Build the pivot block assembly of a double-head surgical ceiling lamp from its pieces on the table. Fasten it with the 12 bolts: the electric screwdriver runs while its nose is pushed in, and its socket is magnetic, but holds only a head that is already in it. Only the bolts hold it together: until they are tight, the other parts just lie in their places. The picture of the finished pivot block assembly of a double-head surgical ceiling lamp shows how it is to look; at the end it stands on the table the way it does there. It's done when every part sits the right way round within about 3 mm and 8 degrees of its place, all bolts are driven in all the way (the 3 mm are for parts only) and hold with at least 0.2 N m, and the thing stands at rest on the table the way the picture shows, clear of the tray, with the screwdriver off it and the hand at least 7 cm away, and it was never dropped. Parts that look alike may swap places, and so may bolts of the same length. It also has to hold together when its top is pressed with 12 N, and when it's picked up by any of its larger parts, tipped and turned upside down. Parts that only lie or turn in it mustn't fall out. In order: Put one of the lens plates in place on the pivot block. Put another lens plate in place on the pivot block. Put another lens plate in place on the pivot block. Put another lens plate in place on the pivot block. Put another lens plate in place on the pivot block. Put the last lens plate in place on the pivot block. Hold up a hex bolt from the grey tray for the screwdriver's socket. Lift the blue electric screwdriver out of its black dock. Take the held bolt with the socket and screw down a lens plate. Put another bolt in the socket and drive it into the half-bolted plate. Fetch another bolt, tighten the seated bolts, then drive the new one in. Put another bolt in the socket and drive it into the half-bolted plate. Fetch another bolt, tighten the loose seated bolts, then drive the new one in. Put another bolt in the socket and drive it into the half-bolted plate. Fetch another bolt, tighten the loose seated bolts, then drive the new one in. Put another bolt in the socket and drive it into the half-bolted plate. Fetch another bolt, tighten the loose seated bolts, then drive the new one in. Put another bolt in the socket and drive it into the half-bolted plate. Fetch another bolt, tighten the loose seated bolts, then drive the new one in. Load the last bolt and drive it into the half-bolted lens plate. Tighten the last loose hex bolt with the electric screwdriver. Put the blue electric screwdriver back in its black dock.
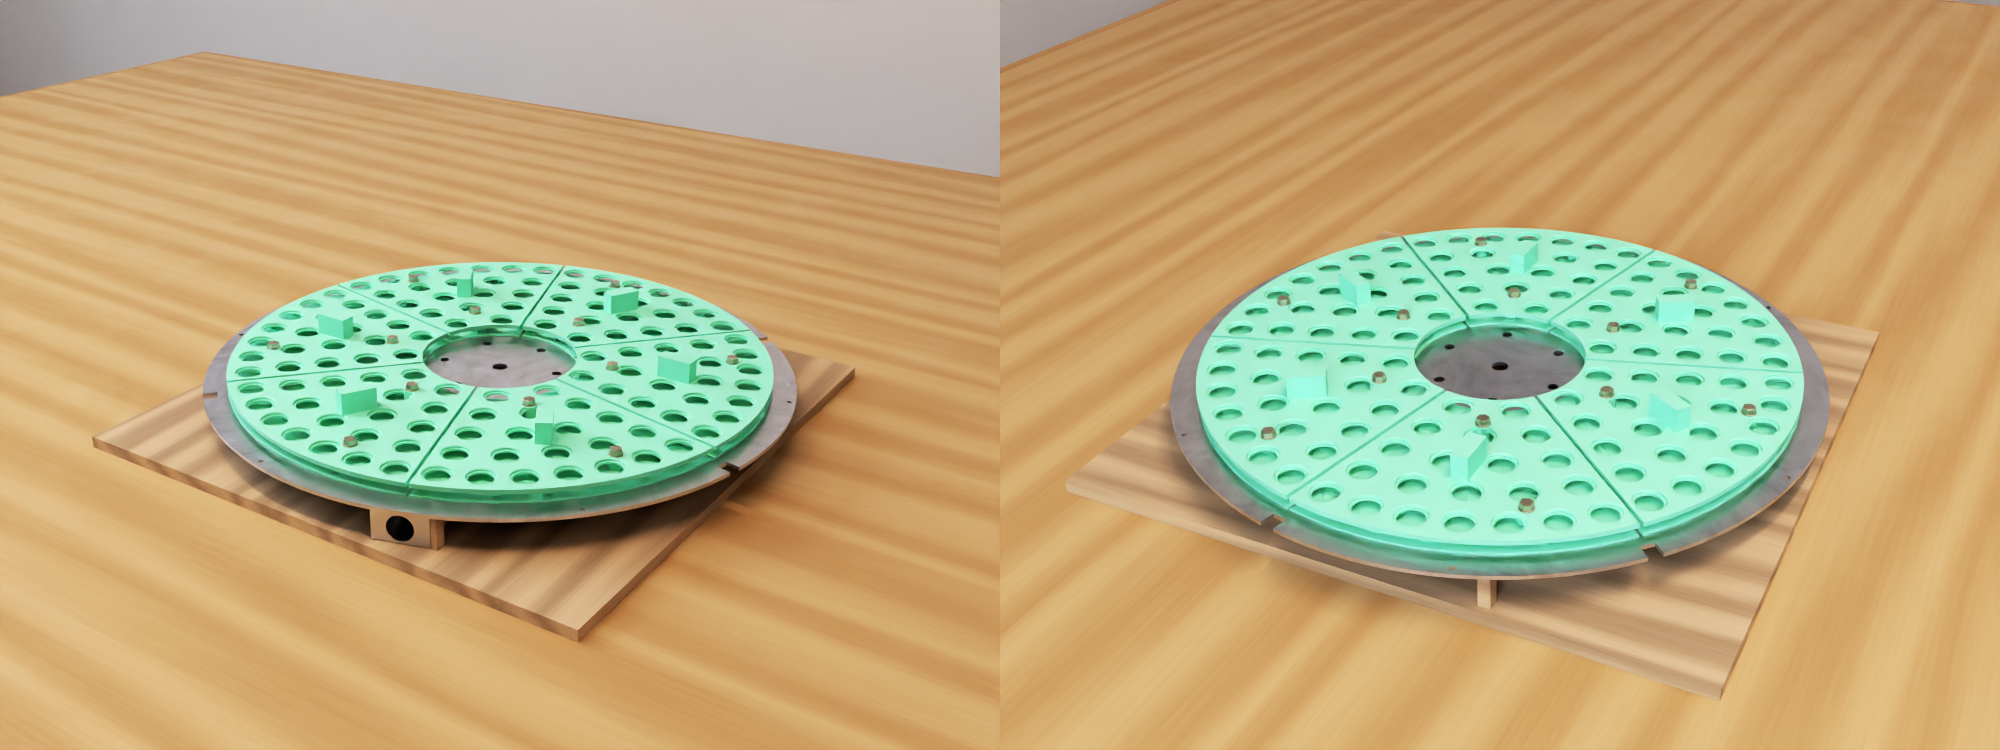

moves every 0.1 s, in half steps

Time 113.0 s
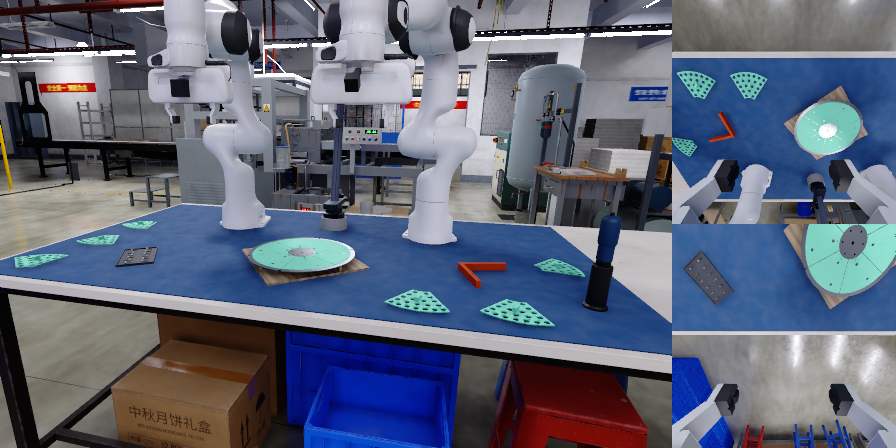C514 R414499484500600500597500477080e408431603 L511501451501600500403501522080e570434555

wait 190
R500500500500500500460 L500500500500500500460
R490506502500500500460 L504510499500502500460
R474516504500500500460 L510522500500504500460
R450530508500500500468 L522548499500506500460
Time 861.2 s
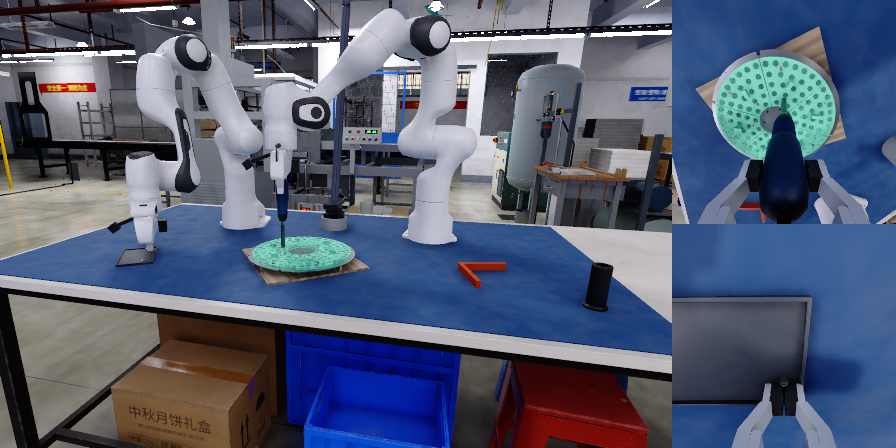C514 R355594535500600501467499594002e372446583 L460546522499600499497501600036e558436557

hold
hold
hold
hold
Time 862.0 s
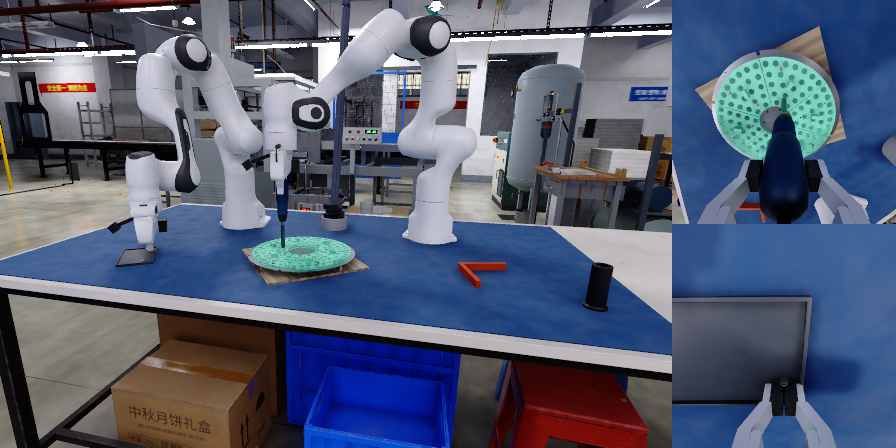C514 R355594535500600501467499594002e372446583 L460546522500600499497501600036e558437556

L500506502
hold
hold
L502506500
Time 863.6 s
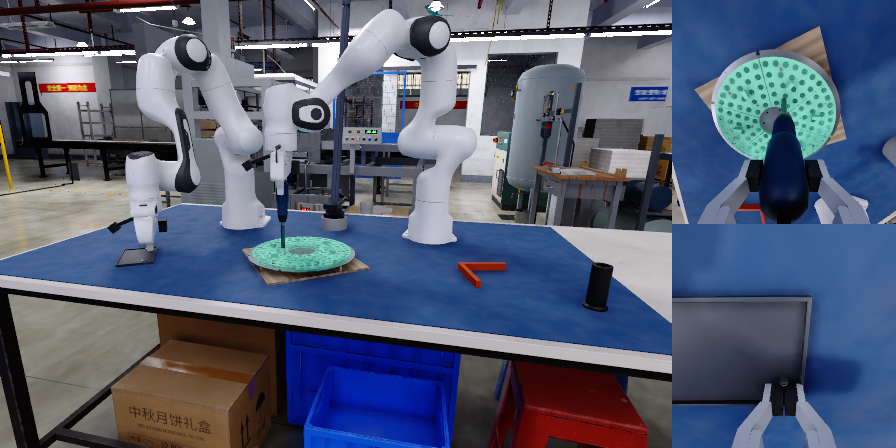C514 R355594535500600501467499594002e372446583 L460547522499600499497501600036e558437556

hold
hold
hold
hold
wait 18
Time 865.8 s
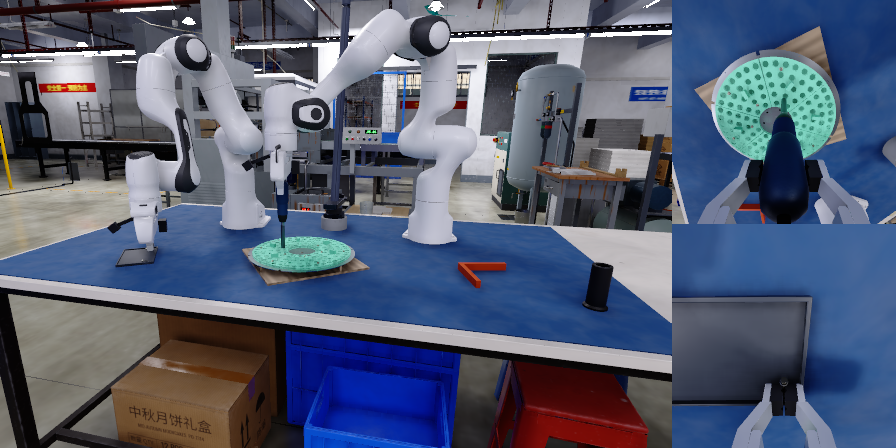C514 R355594535500600501467499594002e372446583 L460547522499600499497501600036e558437556

R502496500 L502504500
R502484500 L502498500
R500474500 L502488501
R498470499 L500480502
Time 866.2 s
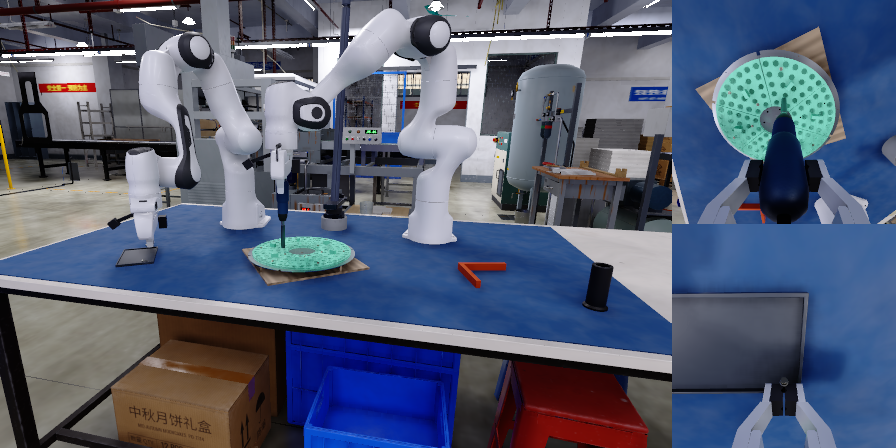C514 R355591535500600501467499594002e374444585 L460546522499600499497501600036e558436557

R498474500500506500500 L494472499
R500486500500522500500 L474476496
R500496500500544500500 L457486494
R500500500500572500500 L445494493
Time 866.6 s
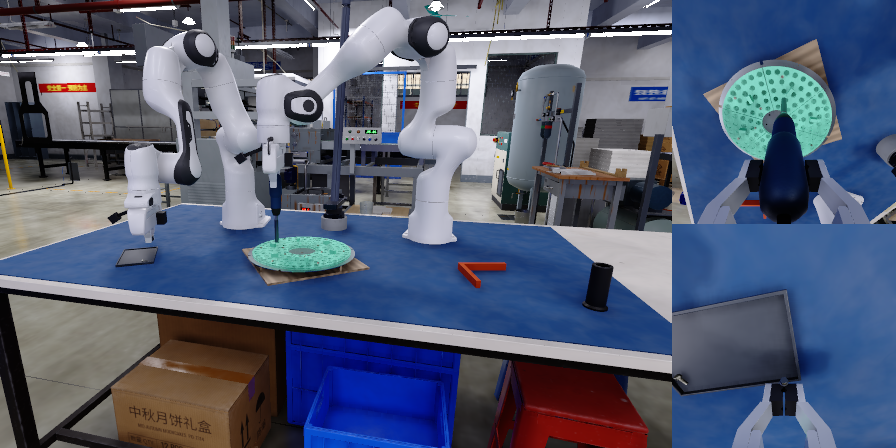C514 R355588535500600501484499599002e377442588 L455542521500600499497501600036e557437555

R500500500500592500500 L443496493
R500500498500598500500 L451498493e476524461
R500500498500596502500 L464502494
R500500500500596502500 L483506496
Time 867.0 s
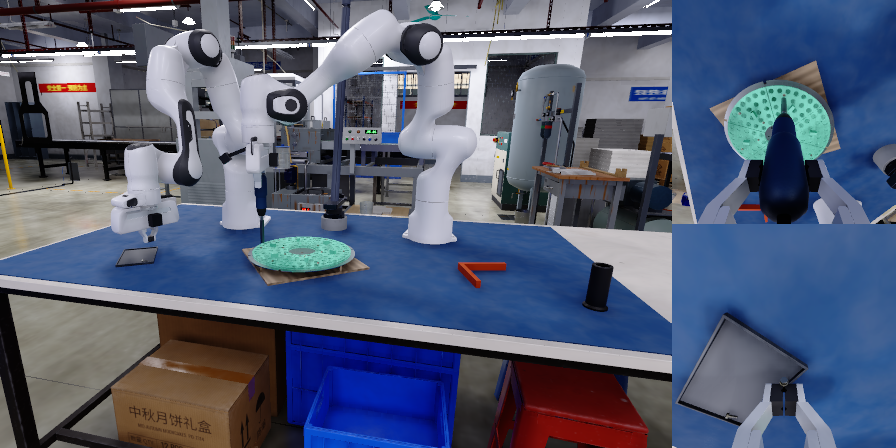C514 R355588535500600500561500579002e380441585 L444542520500600499497501600036e551442547

R500500500500598500500 L494508499
R500500500500600500500
R502500500502600500500
R502500500502598501500
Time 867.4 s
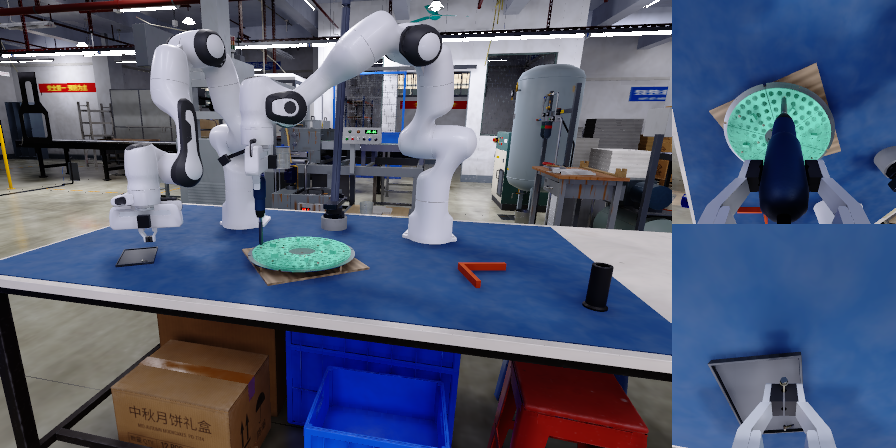C514 R355588535501600500599499514002e384441583 L444543520500600499497501600036e550443546

R500500500500590502500
R500500500500570502500
R502500500502548500500
R507496496506526499500
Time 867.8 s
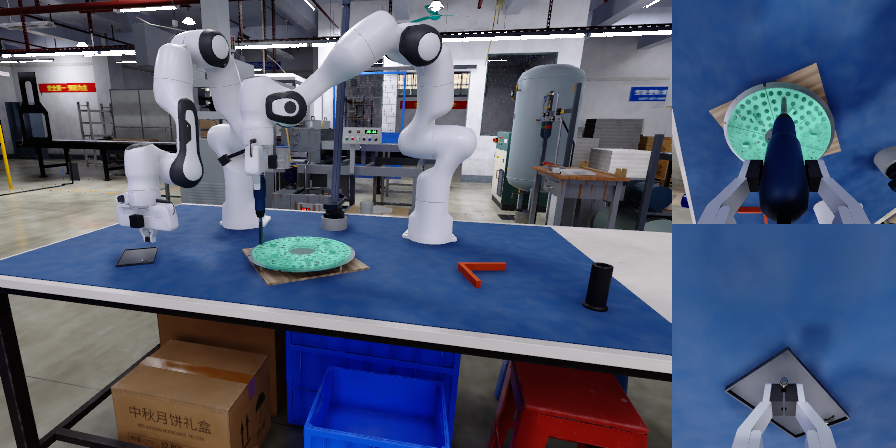C514 R355588535501600501594500466002e387441581 L444543520500600499497501600036e551443546

R517490494510512498500
R530482487515510494500
R539476482522516490500
R544474479526518488500
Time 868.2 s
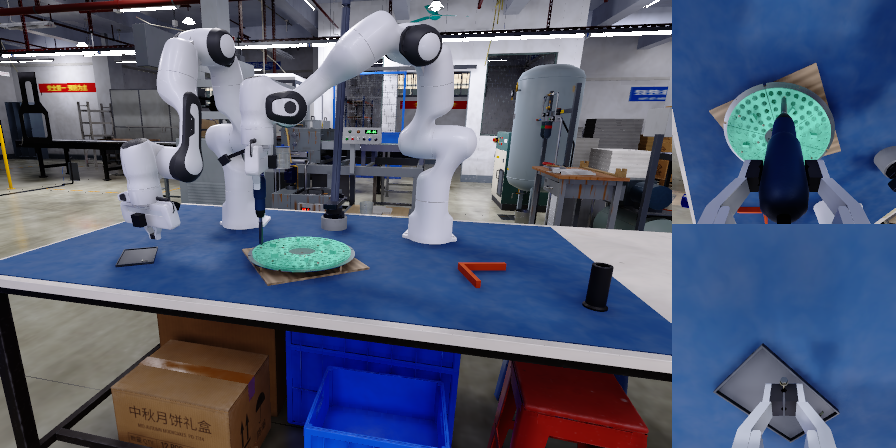C514 R361585532505599511591500458002e392440582 L444543520500600499497501600036e551443546

R546478478528520487500
R548482478527520485500
R548486476527520483500
R548490476524520482500
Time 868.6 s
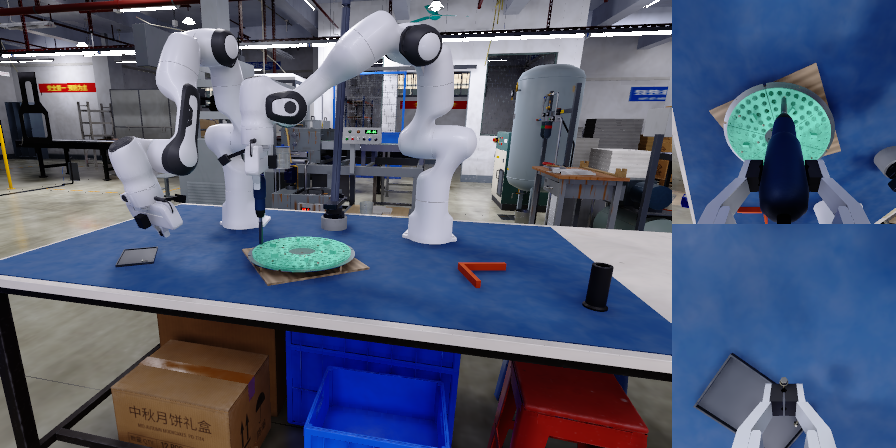C514 R372581527520593530582500443002e394440579 L444543520500600499497501600036e551443546

R547490474524520482500
R549490474524522482500
R550490476524522480500e500520467
R550490476521522478500
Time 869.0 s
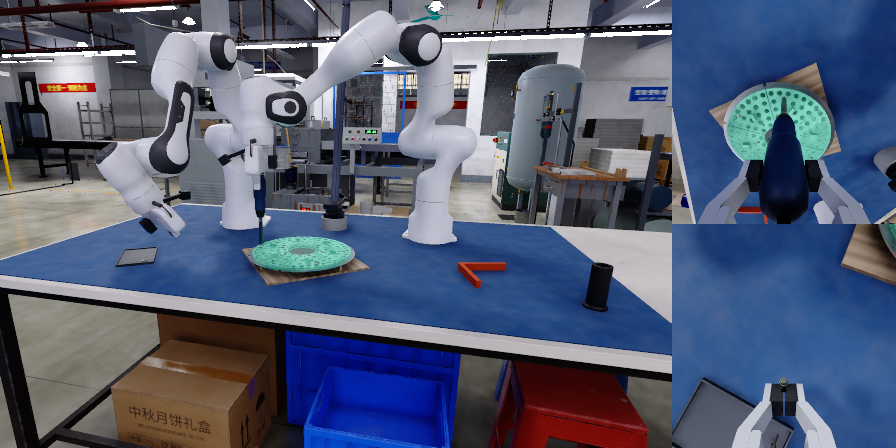C514 R382578521538583540572501430002e394444573 L444543520500600499497501600036e551443547

R549490474519520477500
R549490474519520477500
R549490474521522474500
R547490472519524475500
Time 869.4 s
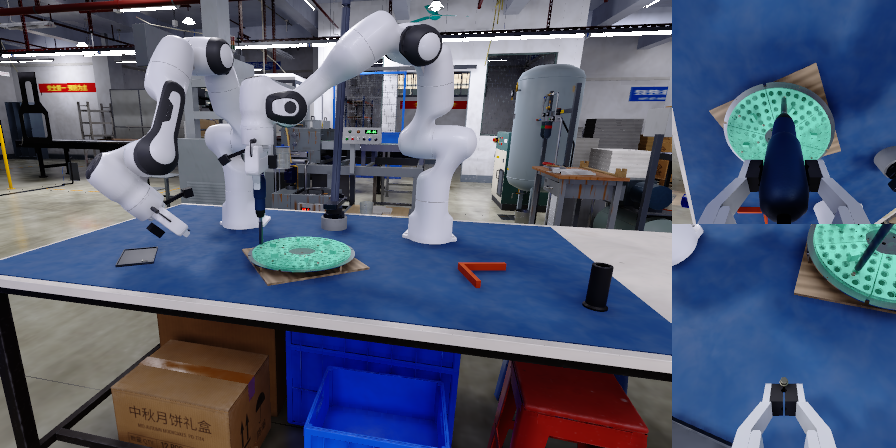C514 R393576515557569544560501420002e392449567 L444543520500600499497501600036e551443547

R545492473517522475500
R547492472516522473500
R545492473516522471500
R547490472514524472500
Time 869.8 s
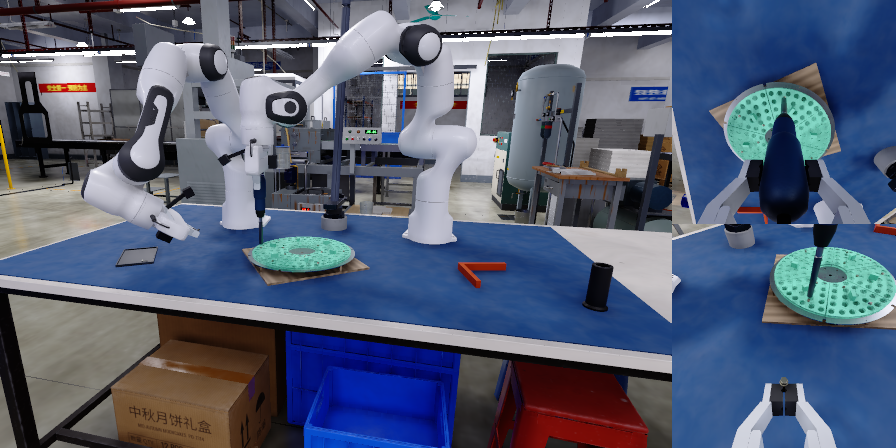C514 R403574509575552540547501412002e389455561 L444543520500600499497501600036e551443547

R547488474512524472500
R547490474512522472500
R545490475509522471500
R544490479510520473500
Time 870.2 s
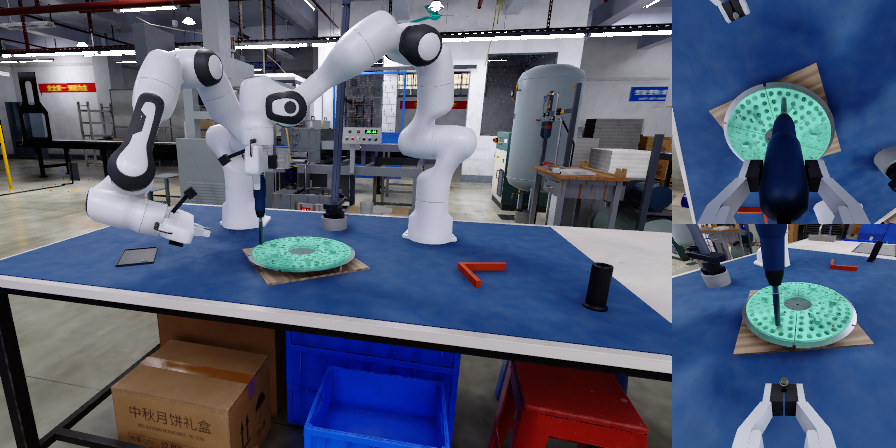C514 R413572504590532531532501405002e386459558 L444543520500600499497501600036e551443547

R539490484506516476500
R538494495505508480500
R532496503504504485500
R522498507503502489500
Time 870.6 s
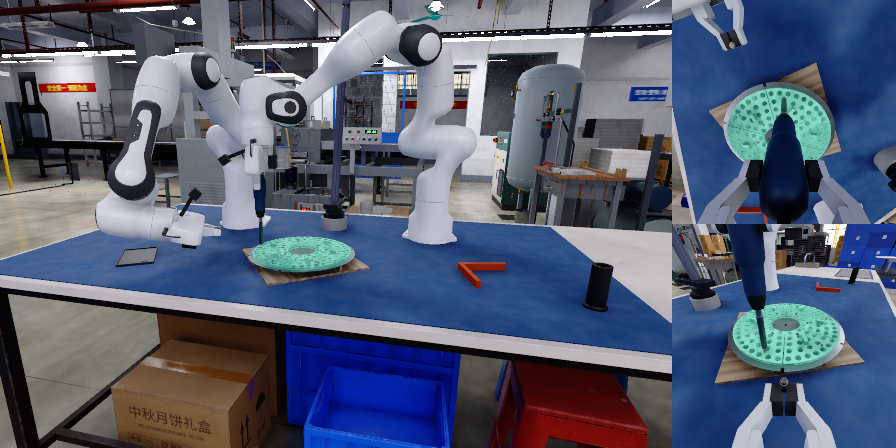C514 R421570503594519527527501404002e384462556 L444543520500600499497501600036e551443547

R512498505501502494500
hold
hold
R500500500
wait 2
R500500500500502500500
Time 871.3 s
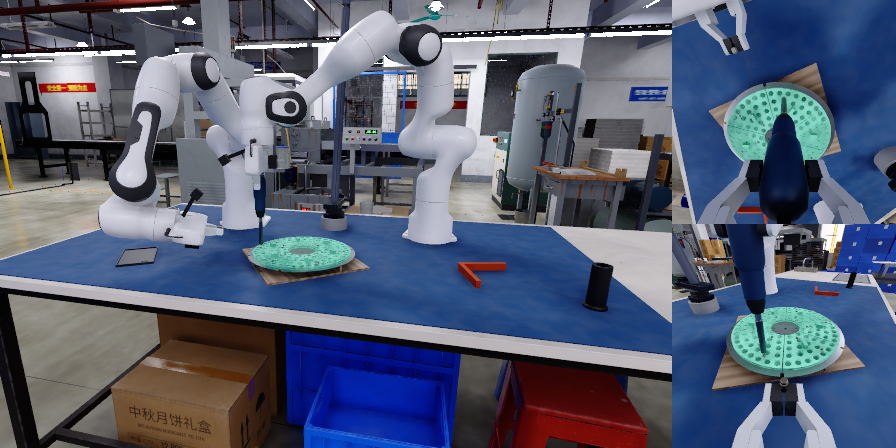C514 R422570503595517526527500404002e384463555 L444543520500600499497501600036e551443546

hold
hold
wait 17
L498502500
L498508500
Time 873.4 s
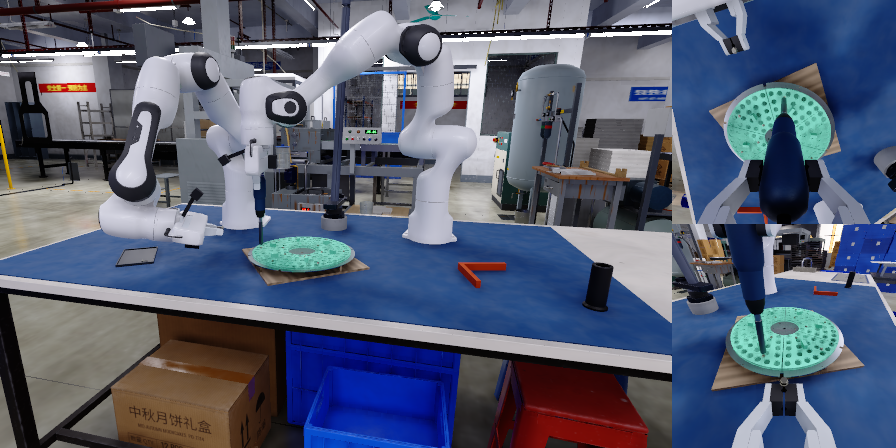C514 R422570503595517525526500403002e384462556 L444543520500600499497501600036e550443546

L500510500
L500508500
L500506500
L500506500
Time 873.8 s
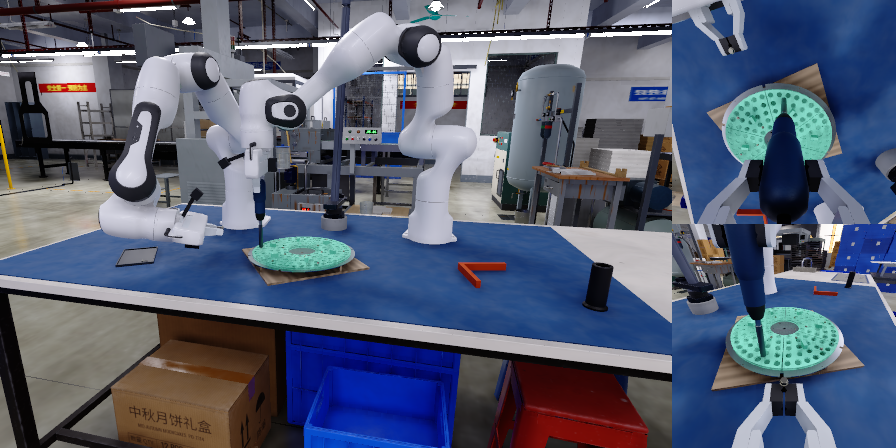C514 R422570503595517525526500403002e384462556 L444545520500600499497501600036e550444546

L500506500
L500508500
L500508502
L500506500
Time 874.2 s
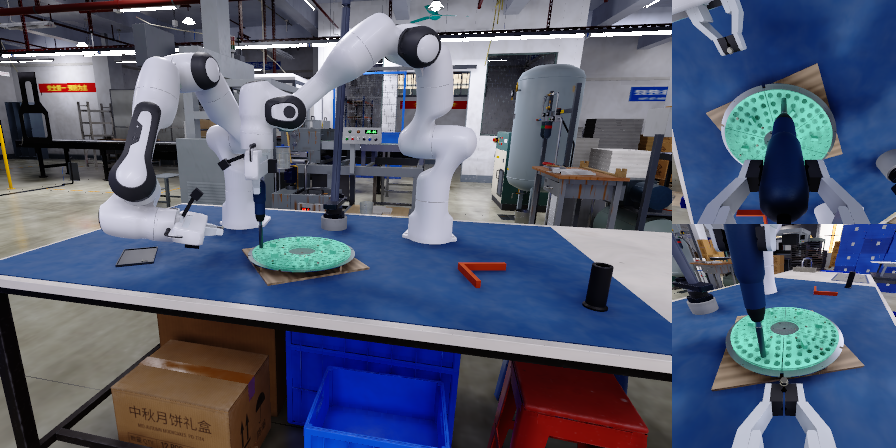C514 R422570503595517525526500403002e384462556 L444546520500600499497501600036e549444545

hold
L502508500
L502508500
hold
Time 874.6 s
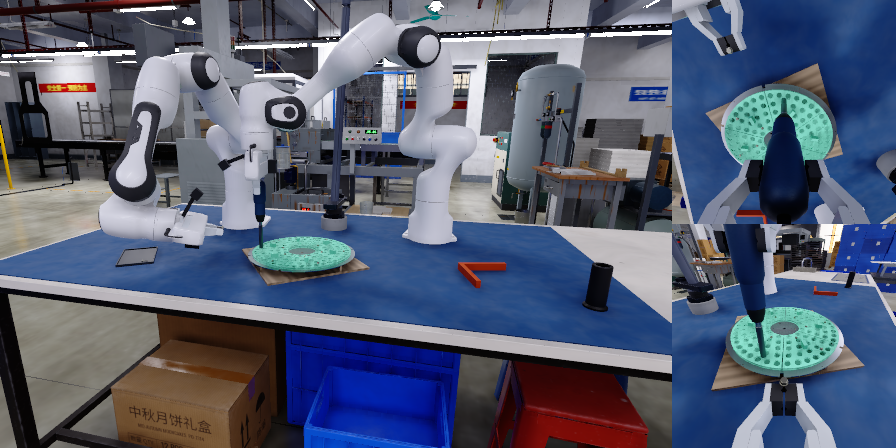C514 R422570503595517525526500403002e384462556 L444546520500600499497501600036e549444545

hold
hold
L500508500
hold
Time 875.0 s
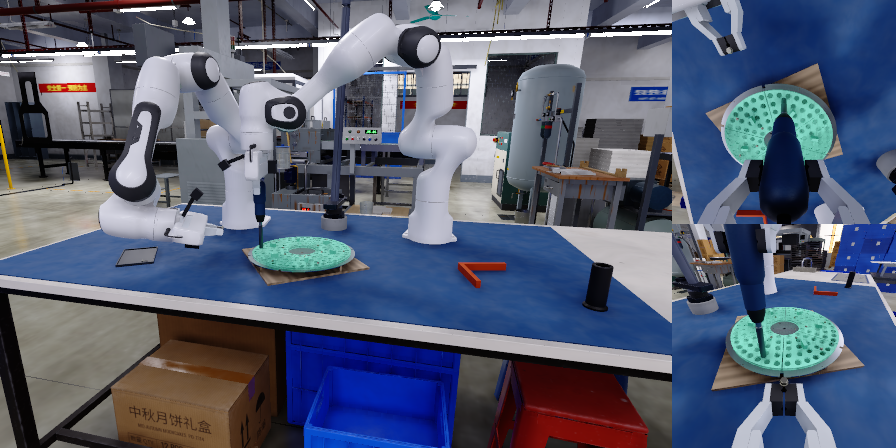C514 R422570503595517525526500403002e384462556 L444547520500600499497501600036e549444545

hold
hold
hold
hold
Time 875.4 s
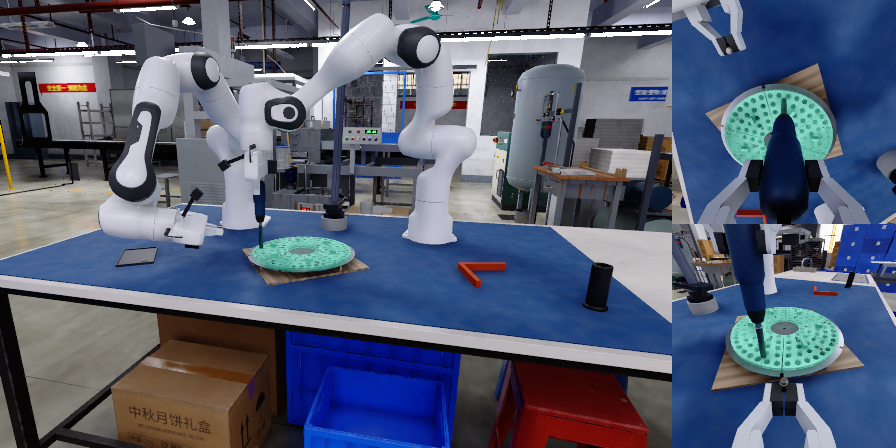C514 R422570503595517525526500403002e384462556 L444547520500600499497501600036e549444545

L502508501
hold
hold
hold
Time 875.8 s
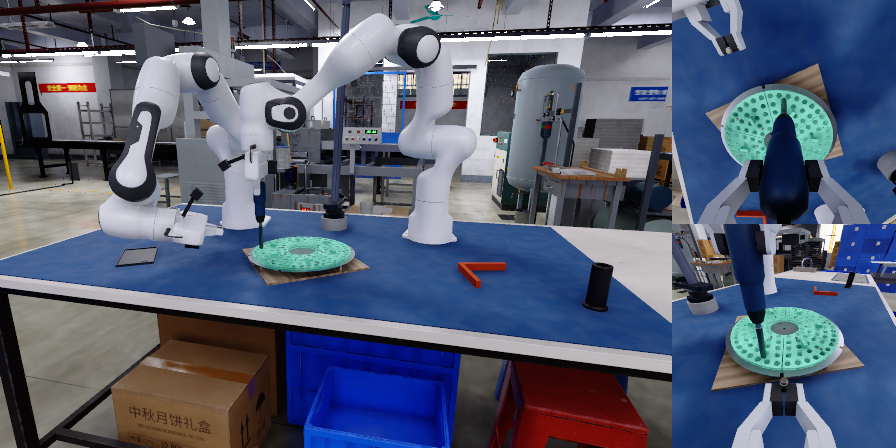C514 R422570503595517525526500403002e384462556 L444547520500600499497501600036e549444545

L500506500
hold
hold
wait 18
L502502500
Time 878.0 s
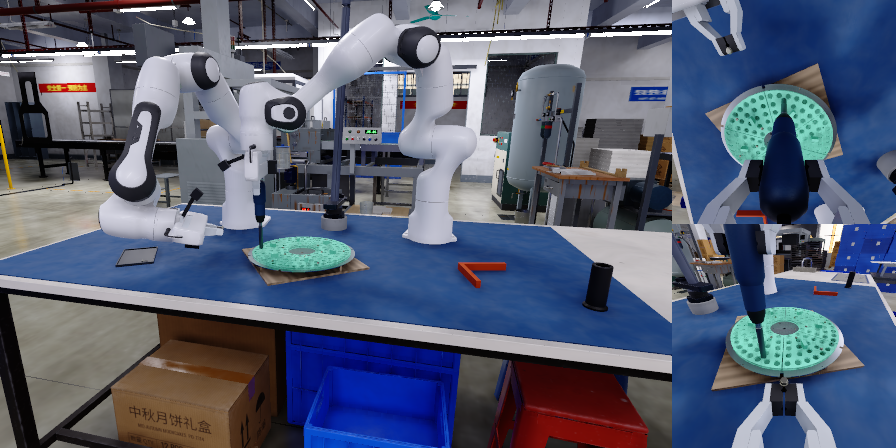C514 R422570503595517525526500403002e384462556 L444547520500600499497501600036e549444545

L502494500
L500484500
L500472500
L493450496
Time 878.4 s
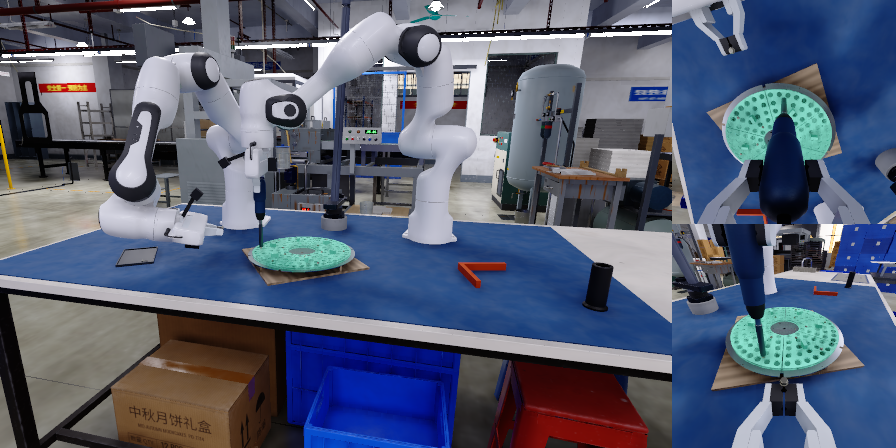C514 R422570503595517525526500403002e384462556 L444545520500600499497501600036e550443546

L485438489
L472428480
L460422473
L453426466
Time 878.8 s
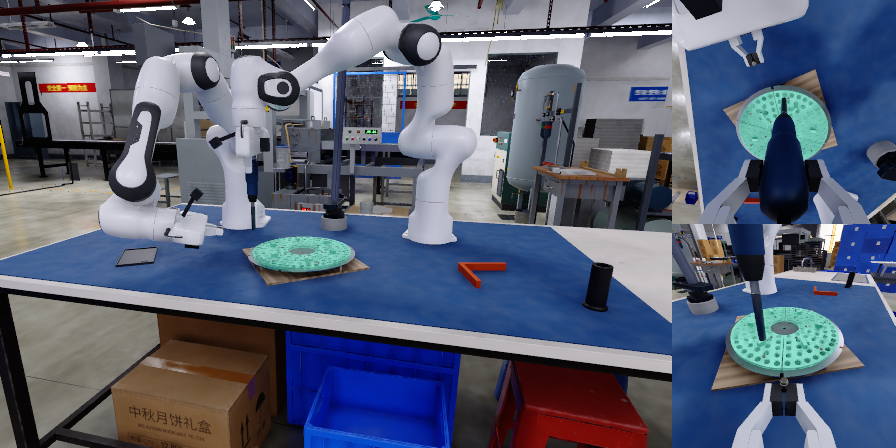C514 R422570503595517525526500403002e384462556 L440531517500600499497501600036e550443547

L450436463
L450454463
L452470464
L459486469
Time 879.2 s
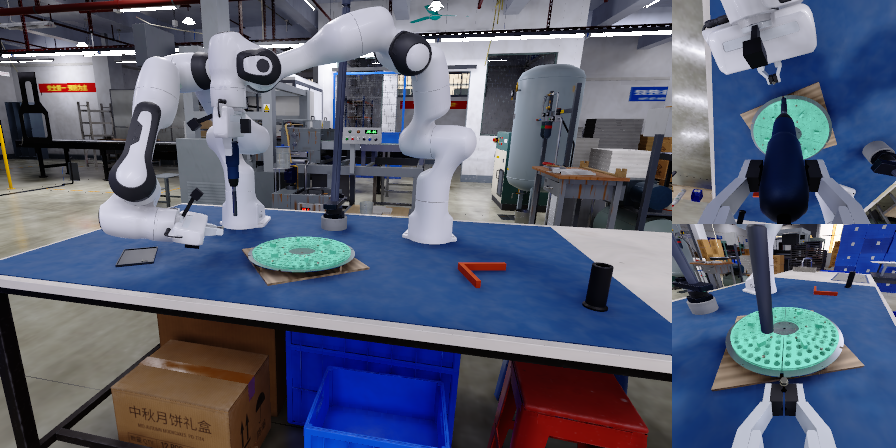C514 R422570503595517525526500403002e384462556 L429519509500600500497500600036e543450541

L465498474
L473504482
L483504488
L490500494
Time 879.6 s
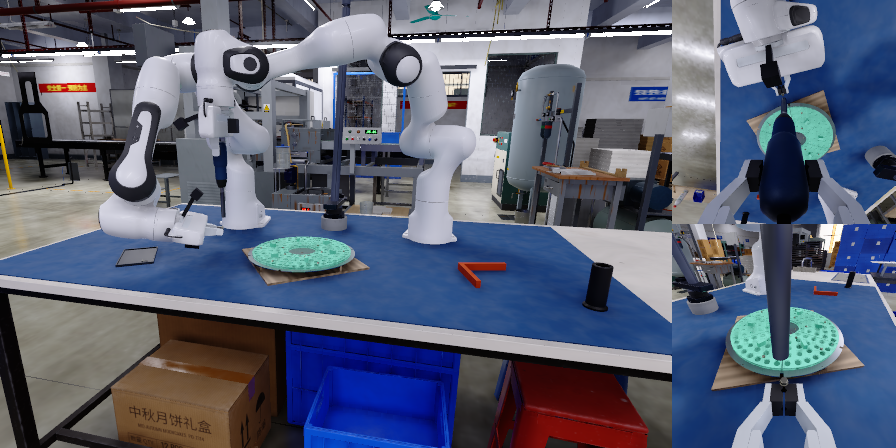C514 R422570503595517525526500403002e384462556 L422519504500600499497501600036e537455538

hold
hold
hold
hold
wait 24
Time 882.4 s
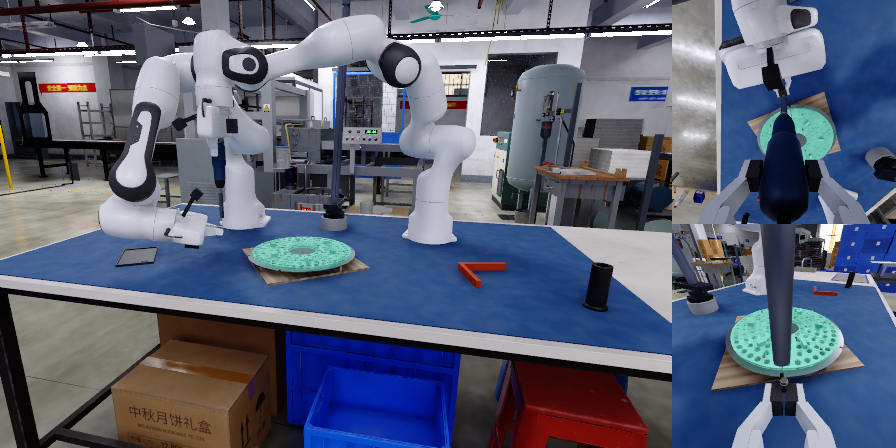C514 R422570503595517525526500403002e384462556 L421519504500600499497501600036e537456538

L502502500
L501508498
L501510498
L502510500
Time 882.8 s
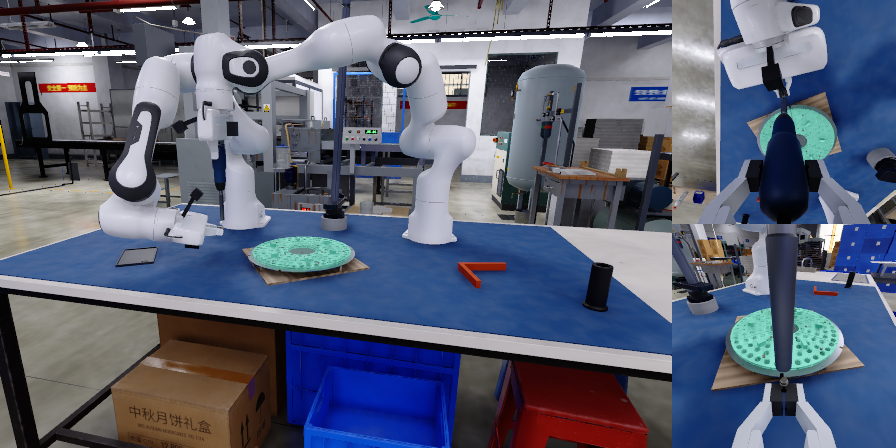C514 R422570503595517525526500403002e384462556 L422521504500600499497501600036e537456538

L500510500
L500510500
L500510500
L500508500
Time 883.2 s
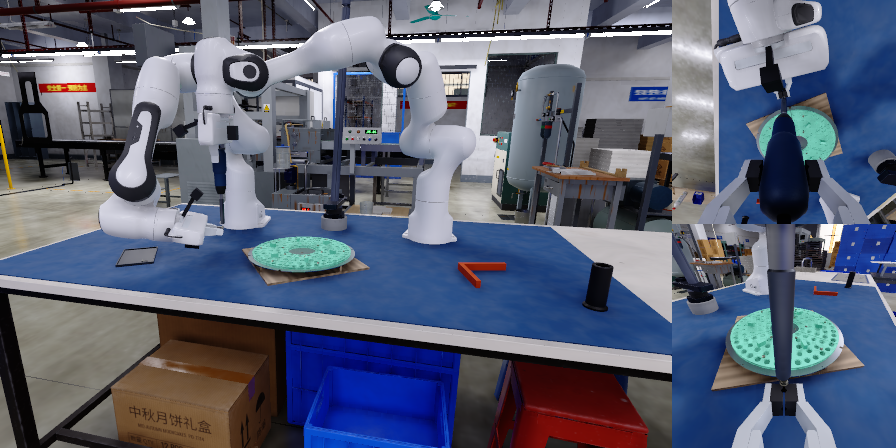C514 R422570503595517525526500403002e384462556 L422524504500600499497501600036e537456538

L500506500
L500506500
L500504500
L500506500
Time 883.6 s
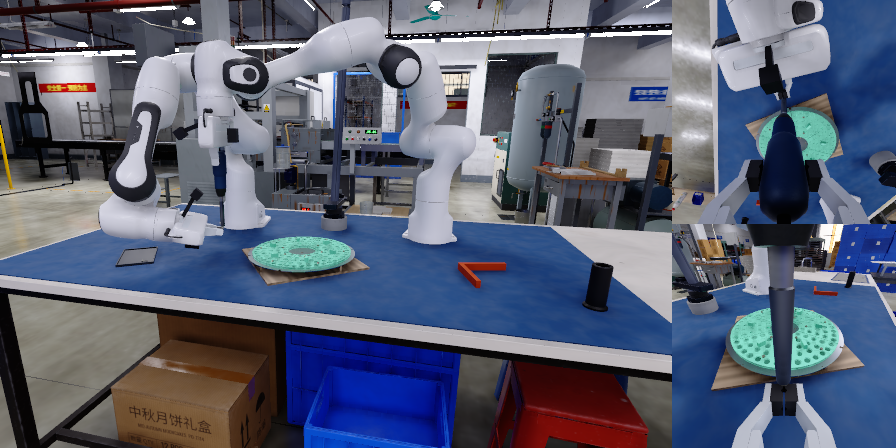C514 R422570503595517525526500403002e384462556 L422525504500600499497501600036e537456538

L500504500
L500506500
L500508498
R502496500 L500510498
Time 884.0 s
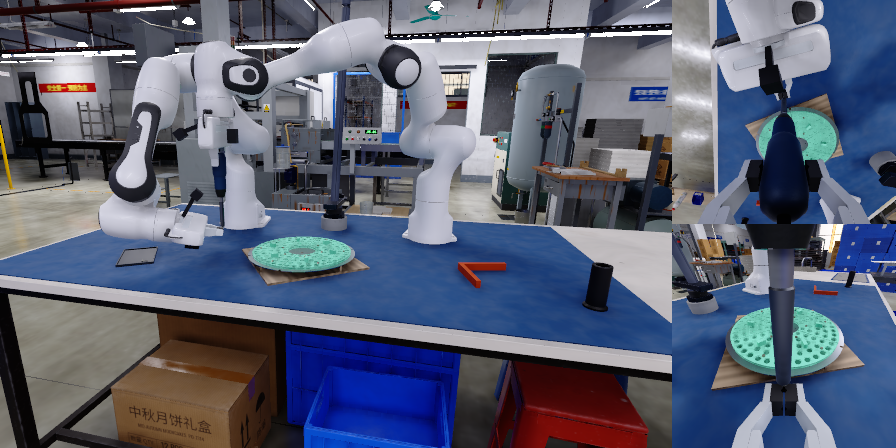C514 R422571503595517525526500403002e384463555 L421526503500600499497501600036e536457537

L502510500
L502510500
L500510500
L500512500
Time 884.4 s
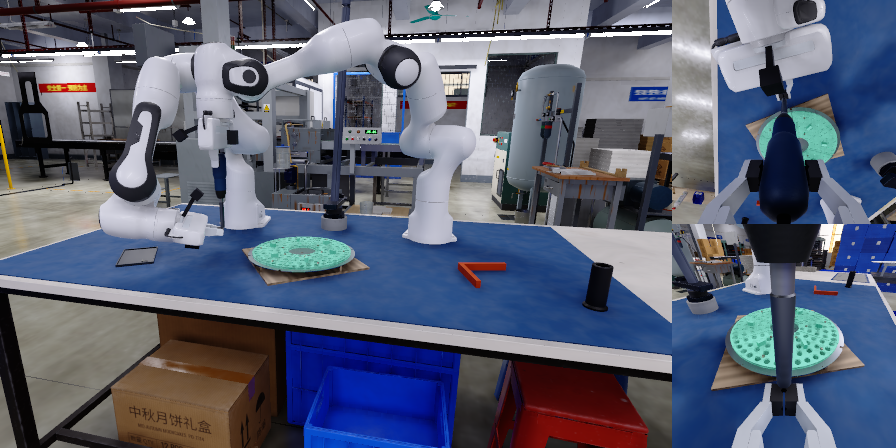C514 R422570503595517525526500403002e384462556 L421527503500600499497501600036e536457537

L500508500
hold
hold
hold
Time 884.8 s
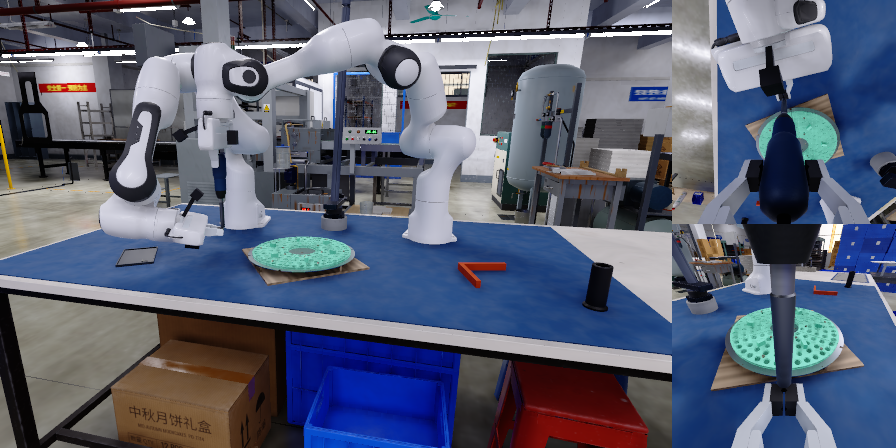C514 R422570503595517525526500403002e384462556 L421527503500600499497501600036e536457537

L502506501500494500500
L502502501500488500500
L500502500500484500500
L500502500500482500500
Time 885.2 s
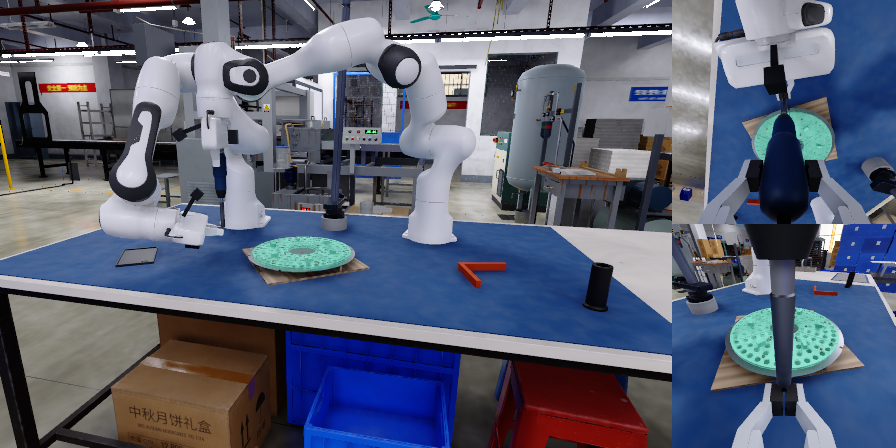C514 R422570503595517525526500403002e384462556 L422526503500600499487501599036e536456538

L500502500500486500500
R500500500500500500514
R500500500500500500512
hold
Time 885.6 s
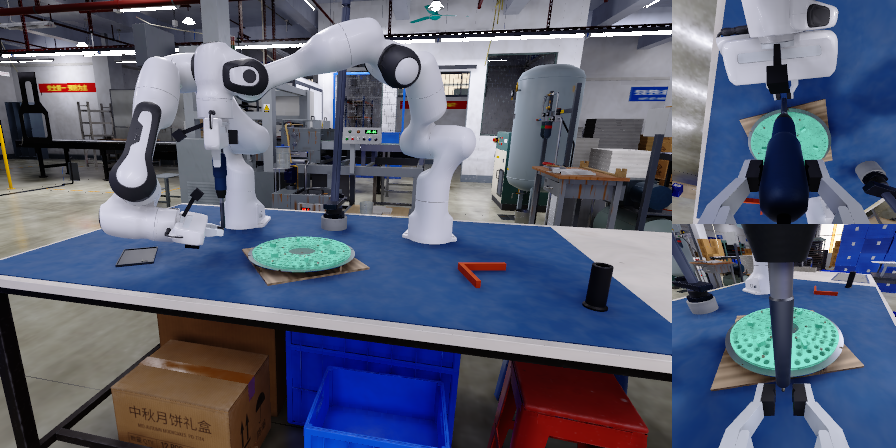C514 R422570503595517525526500403014e384462556 L422527503500600499483501599036e536456538

hold
hold
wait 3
L500496500
L500490500500504500500
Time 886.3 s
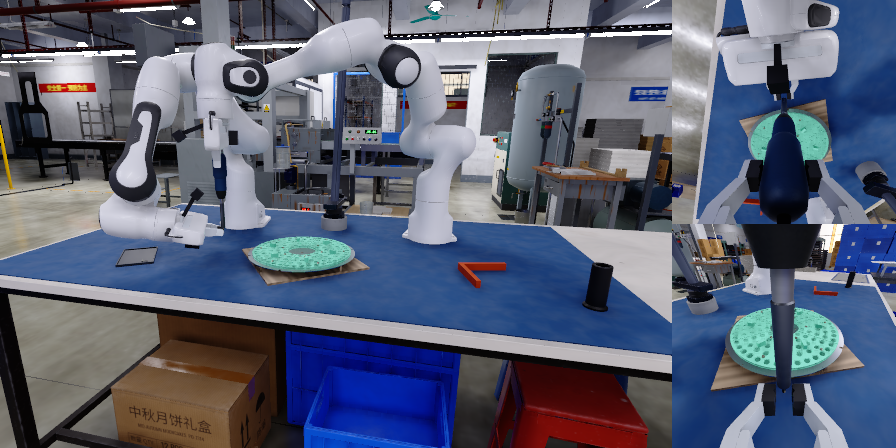C514 R422570503595517525526500403014e384462556 L422527503500600499483501599036e536456538

L500482500500508500500
L500478500500510500500
L500480500500510500500
L500482500500508500500
